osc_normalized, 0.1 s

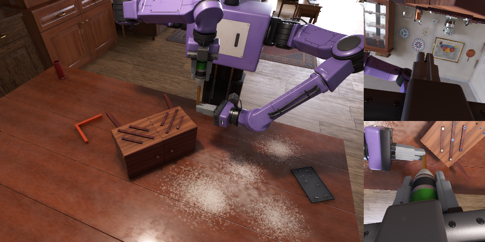R 423 3 370, 0 0 -100, 26 -96 0, 37. L 424 14 230, -10 -98 -14, 99 -10 0, 2. Base. Camera 1066 182 785, -68 -25 -69, -38 93 3

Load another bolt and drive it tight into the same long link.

[0.000, 0.000, 0.010, 0.000, 0.000, 0.000, 0.42, 0.000, 0.000, 0.000, 0.000, 0.000, 0.000, 1.00, 0.000, 0.000, 0.000]
